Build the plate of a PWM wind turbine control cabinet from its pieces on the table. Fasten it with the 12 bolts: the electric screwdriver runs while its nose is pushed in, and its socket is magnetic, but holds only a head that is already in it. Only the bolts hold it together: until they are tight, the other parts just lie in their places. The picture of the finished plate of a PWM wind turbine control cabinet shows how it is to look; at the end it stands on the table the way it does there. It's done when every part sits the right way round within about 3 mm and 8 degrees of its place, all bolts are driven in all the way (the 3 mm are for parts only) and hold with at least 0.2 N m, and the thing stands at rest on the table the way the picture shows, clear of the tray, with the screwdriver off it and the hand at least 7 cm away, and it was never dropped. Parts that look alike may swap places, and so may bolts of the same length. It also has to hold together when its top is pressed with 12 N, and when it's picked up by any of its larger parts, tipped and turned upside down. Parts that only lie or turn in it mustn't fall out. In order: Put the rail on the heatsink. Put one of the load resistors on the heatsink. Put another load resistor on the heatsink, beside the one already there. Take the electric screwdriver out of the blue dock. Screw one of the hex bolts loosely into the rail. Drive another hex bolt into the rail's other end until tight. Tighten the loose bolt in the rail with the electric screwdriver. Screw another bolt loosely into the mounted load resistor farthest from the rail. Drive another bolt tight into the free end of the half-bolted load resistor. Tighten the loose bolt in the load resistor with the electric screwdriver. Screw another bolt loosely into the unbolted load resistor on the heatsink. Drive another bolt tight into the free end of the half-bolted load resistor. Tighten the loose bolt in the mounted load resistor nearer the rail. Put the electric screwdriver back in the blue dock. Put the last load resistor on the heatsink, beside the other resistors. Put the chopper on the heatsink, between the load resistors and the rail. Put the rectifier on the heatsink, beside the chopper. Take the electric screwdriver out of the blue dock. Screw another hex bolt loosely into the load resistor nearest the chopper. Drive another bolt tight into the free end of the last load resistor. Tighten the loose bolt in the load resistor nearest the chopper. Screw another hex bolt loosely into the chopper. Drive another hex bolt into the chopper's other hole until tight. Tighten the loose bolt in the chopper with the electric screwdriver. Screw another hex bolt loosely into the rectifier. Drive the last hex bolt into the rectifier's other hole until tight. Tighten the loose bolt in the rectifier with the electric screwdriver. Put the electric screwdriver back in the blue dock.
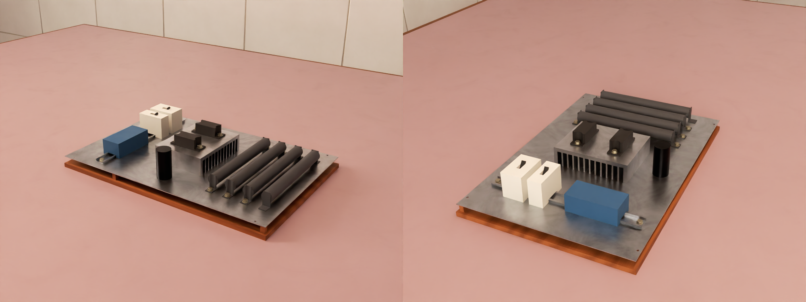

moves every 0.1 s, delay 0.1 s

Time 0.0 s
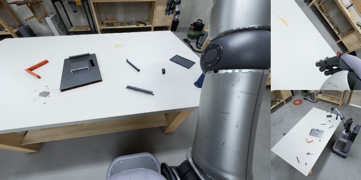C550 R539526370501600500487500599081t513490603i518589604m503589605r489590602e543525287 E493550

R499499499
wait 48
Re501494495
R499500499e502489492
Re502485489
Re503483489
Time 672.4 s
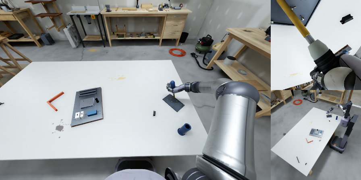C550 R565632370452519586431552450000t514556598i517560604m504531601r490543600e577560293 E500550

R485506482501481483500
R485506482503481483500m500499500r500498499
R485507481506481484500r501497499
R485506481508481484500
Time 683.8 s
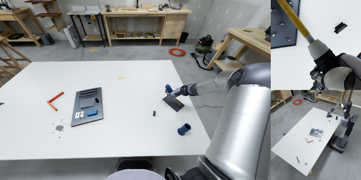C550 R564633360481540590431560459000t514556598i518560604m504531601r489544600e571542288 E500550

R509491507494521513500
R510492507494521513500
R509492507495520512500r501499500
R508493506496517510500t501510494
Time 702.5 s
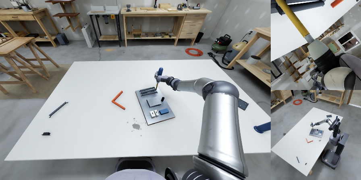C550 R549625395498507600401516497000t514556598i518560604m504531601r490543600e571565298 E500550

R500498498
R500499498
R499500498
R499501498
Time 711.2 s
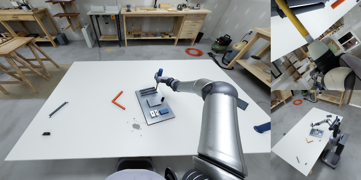C550 R549626394498507600401516497000t514555598i518560604m504531601r490543600e571566298 E500550

Rm500499500r500501500
hold
Rt501510494
Rr500499500
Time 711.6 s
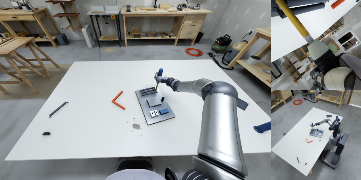C550 R549626395498507600401516497000t514555598i518560604m504531602r490543600e571566298 E500550

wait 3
Rr500501500
hold
hold
Rr500499500
hold
R499499499
R498498499
hold
R499497500r500501500
hold
Rr501500500
Rr500498499
hold
Rr500498499
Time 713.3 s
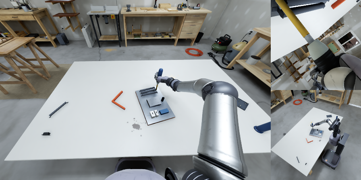C550 R549626394498507600401516497000t514555598i518560604m504531602r490543600e571566298 E500550

Rm500498499
Rr500500501
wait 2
Rr500502500
Rr500502500
Rr500501500
Rr500497499
Ri499493499
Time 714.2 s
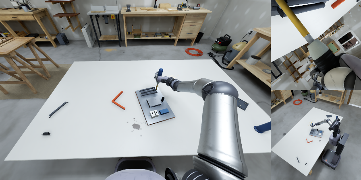C550 R549626394498507600401516497000t514555598i518560604m504531602r489545601e571566298 E500550

hold
Rr500501500
Rr500502501
Ri499492498
Rr501499500
R499499499
R499500499
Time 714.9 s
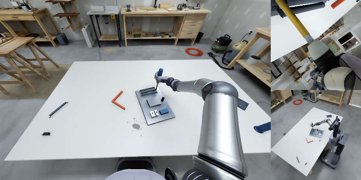C550 R549626394498507600401516497000t514555598i517560604m504531602r490544601e571566298 E500550

Rr500499499
hold
hold
Rt502511493r500499500
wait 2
Ri500492499r500501500
Rt502510494
hold
Rr500499500
hold
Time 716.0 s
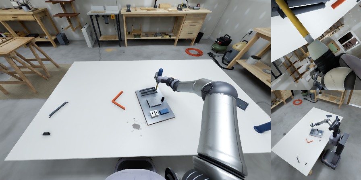C550 R549626395498507600401516497000t514555598i517560605m504531601r490543600e571566298 E500550

hold
hold
Rr500501500
R499499499
hold
Rr500499500
hold
hold
hold
Rt501511493
hold
Rr500501500
Rt501510494i500492498
Rr500500499
Rr500498499
Rr500499500
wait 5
R500500499
R500501499
R500502499
R499503500
R499504500
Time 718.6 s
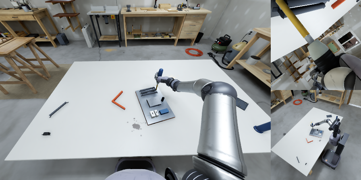C550 R549626395498507600401516497000t514555598i518560604m504531601r490543600e571566298 E500550

R499504500
R499504499
hold
hold
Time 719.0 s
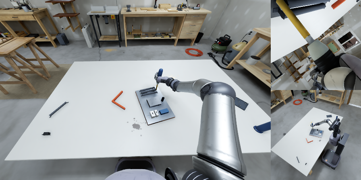C550 R549627395498507600401515497000t514555598i518560604m504531601r490543600e570567299 E500550

hold
hold
hold
hold
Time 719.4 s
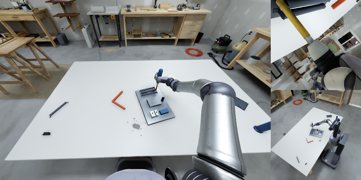C550 R549627395498508600401515497000t514555598i518560604m504531601r490543600e570567299 E500550

hold
hold
hold
hold
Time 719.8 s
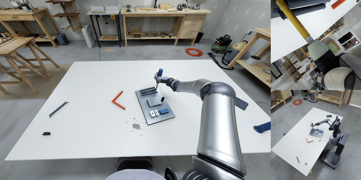C550 R549627395498508600401515497000t514555598i518560604m504531601r490543600e570567299 E500550

hold
Rt502511493
hold
hold
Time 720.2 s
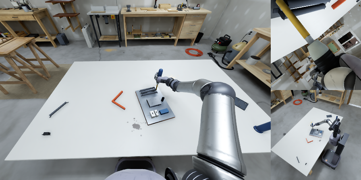C550 R549627395498508600401515497000t514556598i518560604m504531601r490543600e570567299 E500550

Rt502510494
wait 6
R499503500
hold
R499504500
R500505499
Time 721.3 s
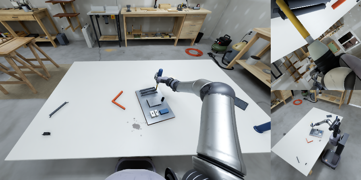C550 R549627395498508600401515497000t514555598i518560604m504531601r490543600e570567299 E500550

R500505499
R500506499
R500506500
R500506500
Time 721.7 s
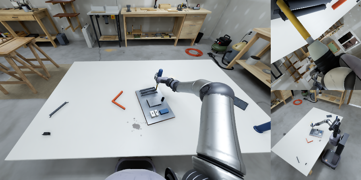C550 R549628395498508600401515497000t514555598i518560604m504531601r490543600e570568299 E500550

R500506500
hold
R500506499
hold
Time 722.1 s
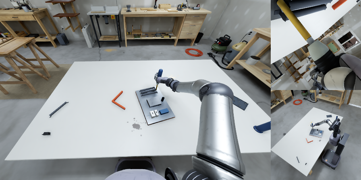C550 R549628396498508600401515497000t514555598i518560604m504531601r490543600e570568299 E500550

hold
hold
hold
hold
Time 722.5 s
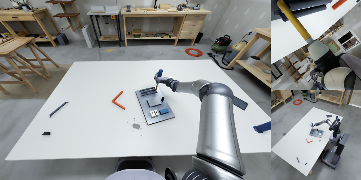C550 R549628395498508600401515497000t514555598i518560604m504531601r490543600e570568299 E500550

hold
hold
hold
hold
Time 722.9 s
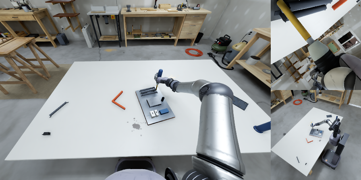C550 R549628395498508600401515497000t514555598i518560604m504531601r490543600e570568299 E500550

hold
hold
hold
hold
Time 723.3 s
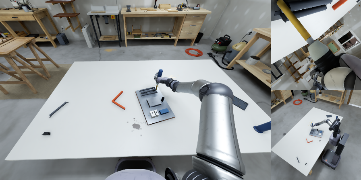C550 R549629395498508600401515497000t514555598i518560604m504531601r490543600e570568299 E500550

hold
hold
hold
Rt502512493
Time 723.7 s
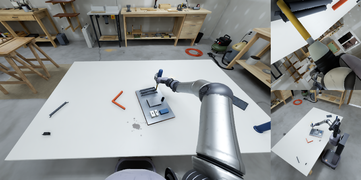C550 R549629395498508600401515496000t514555598i518560604m504531601r490543600e570568299 E500550

hold
hold
hold
Ri499493499
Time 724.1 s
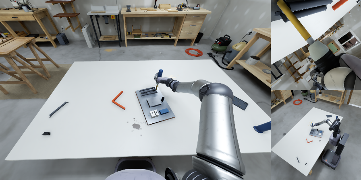C550 R549629395498508600401515497000t514554599i518560604m504531602r490543600e570568299 E500550

hold
hold
hold
R500502500
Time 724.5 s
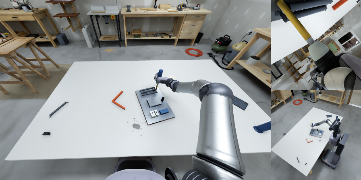C550 R549629395498508600401515497000t514554599i517560605m504531602r490543600e570568299 E500550

R499500500t502513492
R499497499
R499494498e506497497
R500491498t502512493
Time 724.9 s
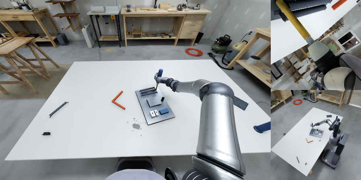C550 R549628395498508600401515497000t514555598i517560605m504531602r490543600e570568299 E500550

R500488498
R500482499
R499474499t502513492
R500470499
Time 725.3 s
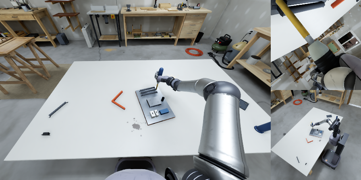C550 R549624394498507600401516497000t514554599i517560605m504531602r490543600e572565297 E500550

R500471499
R500476499
R499483498t501512493
hold
